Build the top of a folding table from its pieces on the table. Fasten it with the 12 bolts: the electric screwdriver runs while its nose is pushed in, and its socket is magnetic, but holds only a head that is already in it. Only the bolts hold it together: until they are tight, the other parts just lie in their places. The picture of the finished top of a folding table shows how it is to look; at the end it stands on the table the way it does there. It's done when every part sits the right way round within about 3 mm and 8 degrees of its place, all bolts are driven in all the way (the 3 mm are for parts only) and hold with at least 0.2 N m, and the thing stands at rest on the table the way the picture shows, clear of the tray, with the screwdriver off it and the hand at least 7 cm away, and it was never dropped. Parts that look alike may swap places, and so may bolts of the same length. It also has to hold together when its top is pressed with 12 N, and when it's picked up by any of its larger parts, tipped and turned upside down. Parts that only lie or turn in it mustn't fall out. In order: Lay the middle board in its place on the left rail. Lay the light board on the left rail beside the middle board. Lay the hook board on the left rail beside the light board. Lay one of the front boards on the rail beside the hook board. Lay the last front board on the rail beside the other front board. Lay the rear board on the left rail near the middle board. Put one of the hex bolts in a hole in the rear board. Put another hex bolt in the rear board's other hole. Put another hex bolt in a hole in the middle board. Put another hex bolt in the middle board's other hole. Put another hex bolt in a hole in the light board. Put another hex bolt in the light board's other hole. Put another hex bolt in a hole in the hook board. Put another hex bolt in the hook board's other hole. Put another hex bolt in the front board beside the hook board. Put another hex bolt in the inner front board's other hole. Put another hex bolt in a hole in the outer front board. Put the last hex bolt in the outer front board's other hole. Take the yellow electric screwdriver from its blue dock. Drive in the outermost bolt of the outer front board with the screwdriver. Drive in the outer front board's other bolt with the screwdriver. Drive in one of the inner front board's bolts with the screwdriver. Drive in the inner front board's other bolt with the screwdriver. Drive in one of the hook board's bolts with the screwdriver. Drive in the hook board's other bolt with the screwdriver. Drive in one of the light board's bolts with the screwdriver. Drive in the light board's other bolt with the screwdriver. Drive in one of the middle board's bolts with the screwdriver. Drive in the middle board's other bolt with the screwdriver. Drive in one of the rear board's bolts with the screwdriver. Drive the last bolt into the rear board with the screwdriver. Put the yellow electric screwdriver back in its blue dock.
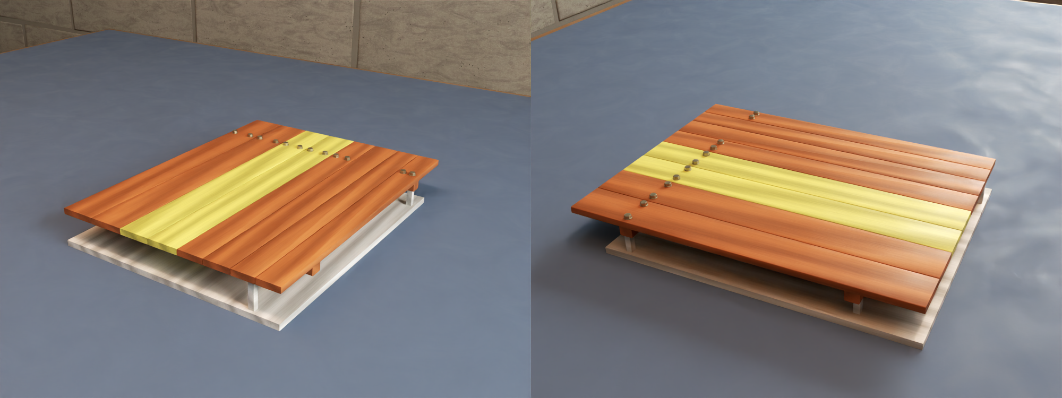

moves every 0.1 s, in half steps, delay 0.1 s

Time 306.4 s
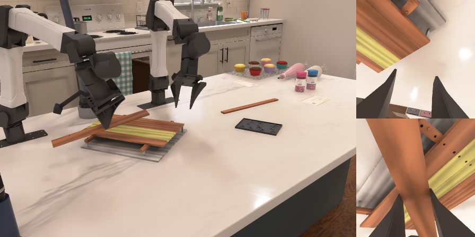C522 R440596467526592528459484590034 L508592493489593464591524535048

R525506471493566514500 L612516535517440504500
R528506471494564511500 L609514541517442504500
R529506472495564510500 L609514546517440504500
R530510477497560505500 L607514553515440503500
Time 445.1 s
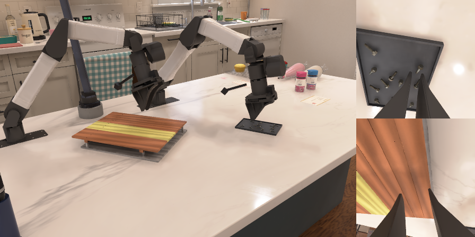C522 R467597506527590465529527592032 L567611510512599492548501587012

hold
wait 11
L506490498497504497500
L506494498496510498500
L503500495496518498500
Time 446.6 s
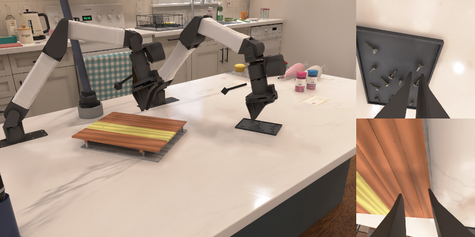C522 R467597506527590465529527592032 L567611510513599493549500587012

L503512495496524501500
L503518500497524503500
L500522500497518503500
L498522501500512503500
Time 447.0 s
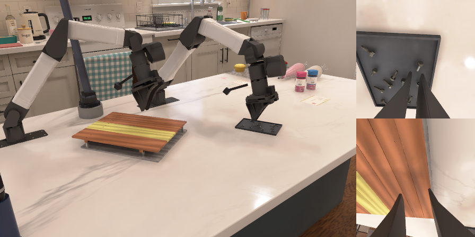C522 R467597506527590465529527592032 L568613510511599488562503578012

L497518503
L500512503
hold
hold
hold
L498512501
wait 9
L500506500
L500500497500500500497
L502498499
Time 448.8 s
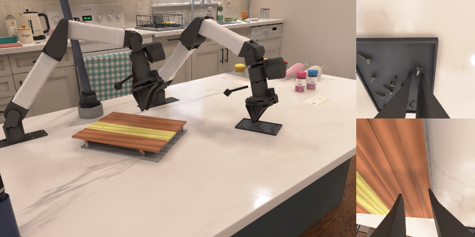C522 R467597506527590465529527592032 L568614509510599488565503576012

L503500500499500498497
hold
hold
hold
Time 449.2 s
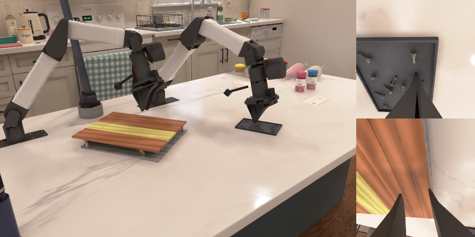C522 R467597506527590465529527592032 L568614509511599488565502576000

hold
L500498500
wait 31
L500498500500500500512
hold
hold
hold
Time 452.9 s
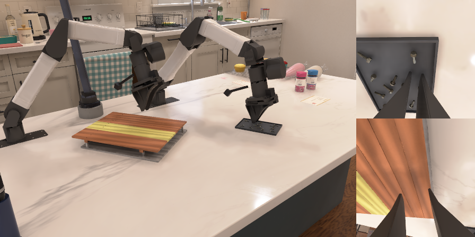C522 R467597506527590465529527592032 L568614509510599488564503576012

hold
L500502500
L500508503500502503500
L500508503
hold
L497498500500500500500
L499488498
L499478498499494498500
